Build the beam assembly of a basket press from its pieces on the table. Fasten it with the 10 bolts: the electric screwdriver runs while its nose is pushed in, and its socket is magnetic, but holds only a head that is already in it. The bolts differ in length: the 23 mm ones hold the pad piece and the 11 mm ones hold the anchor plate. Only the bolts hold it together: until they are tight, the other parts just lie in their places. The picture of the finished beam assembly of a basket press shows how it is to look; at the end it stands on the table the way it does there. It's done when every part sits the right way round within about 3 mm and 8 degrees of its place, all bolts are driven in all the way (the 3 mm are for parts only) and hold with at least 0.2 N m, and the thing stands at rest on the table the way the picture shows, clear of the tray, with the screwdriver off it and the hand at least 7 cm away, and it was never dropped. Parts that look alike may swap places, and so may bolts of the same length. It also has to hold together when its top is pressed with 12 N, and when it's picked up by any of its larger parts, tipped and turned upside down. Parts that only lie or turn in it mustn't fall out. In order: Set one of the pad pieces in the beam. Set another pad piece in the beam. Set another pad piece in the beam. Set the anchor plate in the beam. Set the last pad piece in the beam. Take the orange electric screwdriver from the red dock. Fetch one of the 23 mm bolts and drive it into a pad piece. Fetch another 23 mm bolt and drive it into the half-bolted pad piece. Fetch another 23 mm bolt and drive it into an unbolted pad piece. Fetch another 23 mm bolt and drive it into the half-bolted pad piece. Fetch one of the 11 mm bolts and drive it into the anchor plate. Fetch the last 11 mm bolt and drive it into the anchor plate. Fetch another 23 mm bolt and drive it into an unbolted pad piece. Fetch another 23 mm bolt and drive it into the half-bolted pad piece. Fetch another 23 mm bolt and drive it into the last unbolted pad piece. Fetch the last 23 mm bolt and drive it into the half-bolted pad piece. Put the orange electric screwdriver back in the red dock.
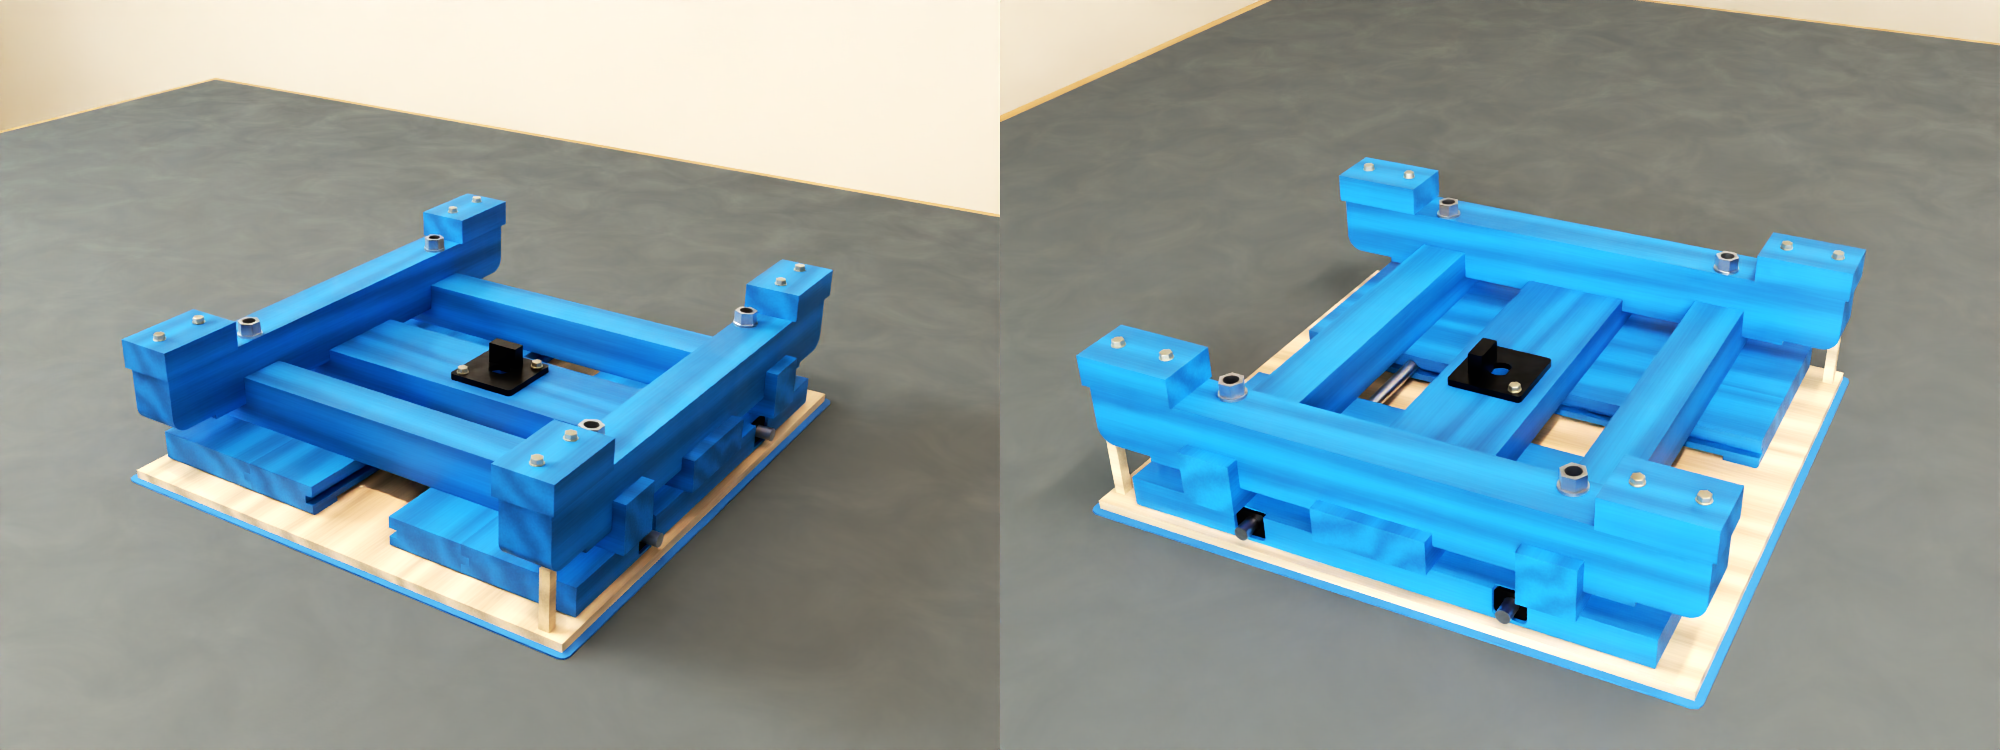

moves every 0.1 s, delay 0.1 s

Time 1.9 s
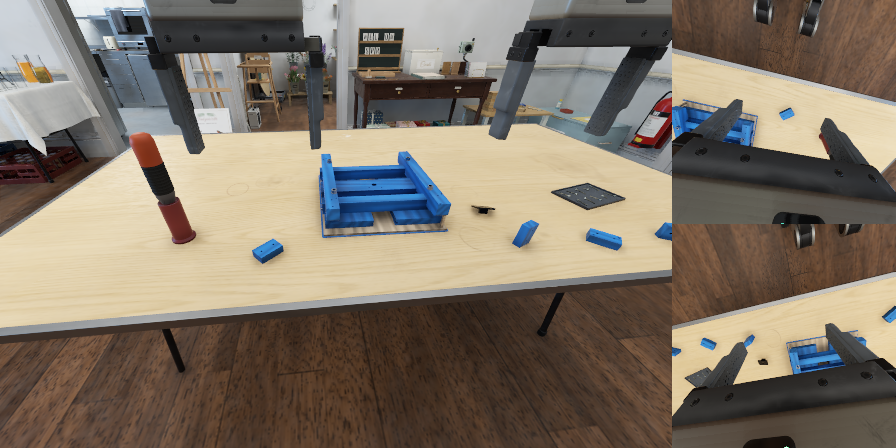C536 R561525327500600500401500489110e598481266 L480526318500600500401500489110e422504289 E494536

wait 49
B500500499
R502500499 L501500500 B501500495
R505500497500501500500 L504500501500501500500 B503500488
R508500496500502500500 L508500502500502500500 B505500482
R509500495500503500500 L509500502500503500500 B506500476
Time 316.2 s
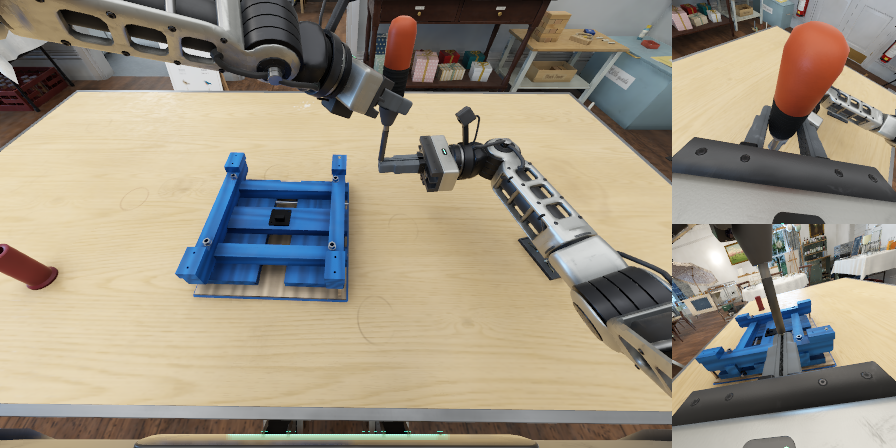C552 R520581350400507500500500600002e589578279 L524551352575550543550500413036e420503299 E500552

L500502501
L500500501
L500498500
L500498500
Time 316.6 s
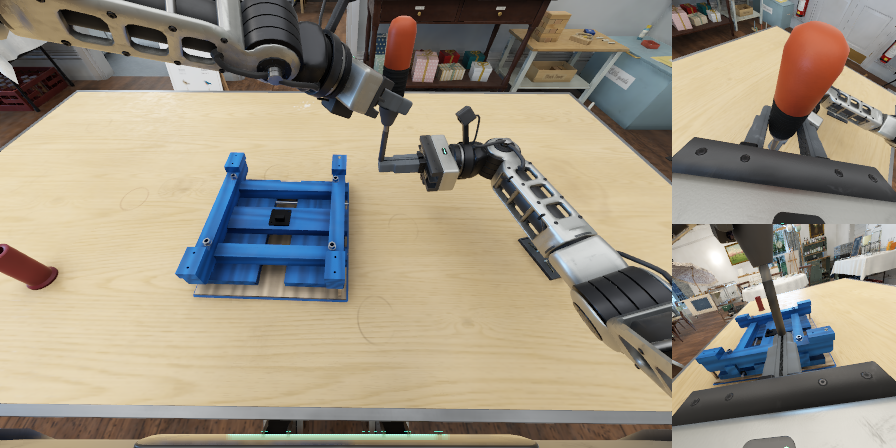C552 R520581350400507500500500600002e589578279 L524551352575550543550499413036e420503299 E500552

hold
hold
hold
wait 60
R500499500500500501514
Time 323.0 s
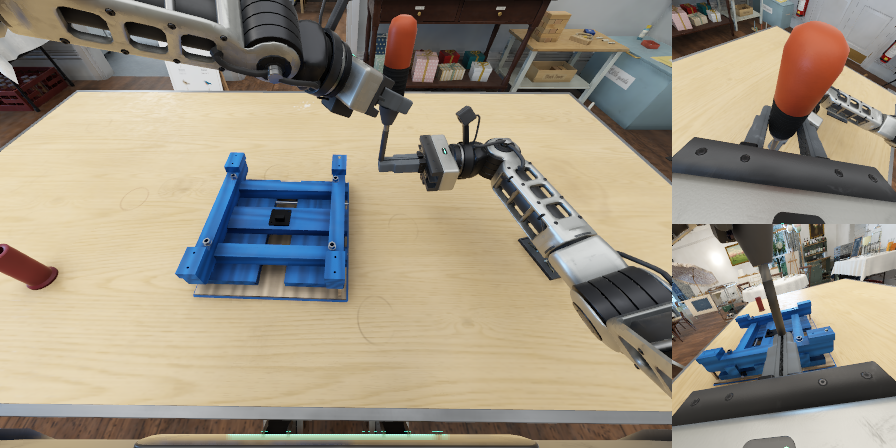C552 R520581350400507500500500600002e589578279 L524551352575550543550500413036e421502299 E500552

R500500500500500500510
L500499500
hold
hold
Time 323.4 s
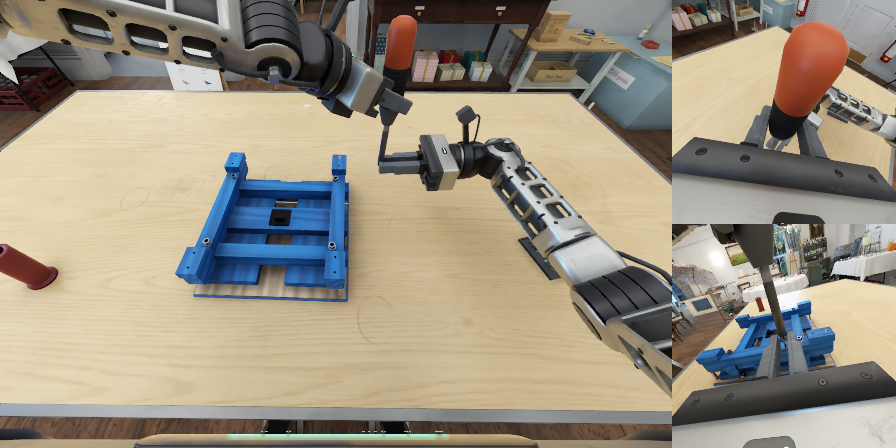C552 R520581350400506500500500600012e589578279 L525551353575550543550500413036e421503299 E500552

hold
hold
R503500499
R507500499
R514499499 L499498500
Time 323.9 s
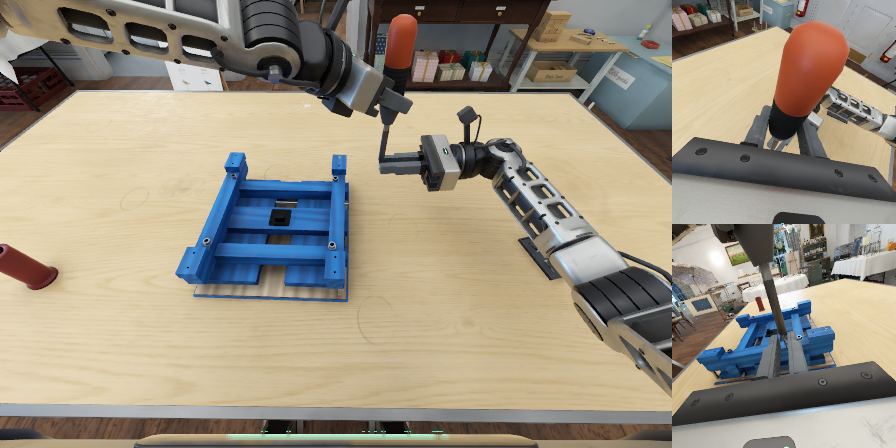C552 R521581350400507500500500600012e589578279 L525551353575550543550500413036e421502299 E500552

R522498499 L498496501
R529498499 L494494504
R533498499 L489494508
R533498500 L483496513
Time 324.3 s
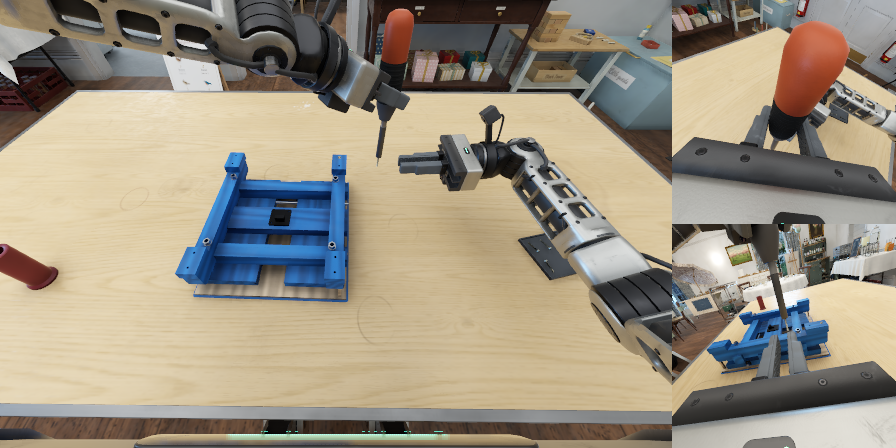C552 R532580350400507500500500600012e593576278 L523549354575550543550500413036e420501298 E500552

R529498501 L477498516
R522498501 L474501518
R514499500 L473504521
R508500500 L475507519501499499500
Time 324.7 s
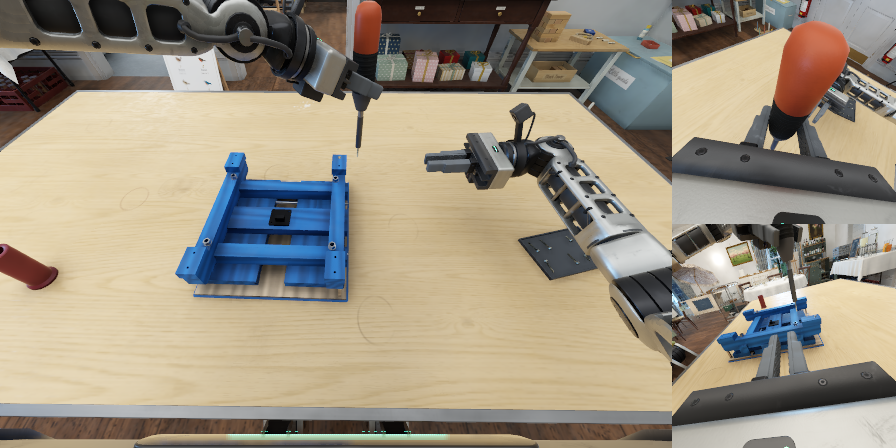C552 R544579350400506500500500600012e597573278 L512549361575550543550499413036e413508298 E500552

L479509514
R501500500 L486509509
L492510506
L496509503
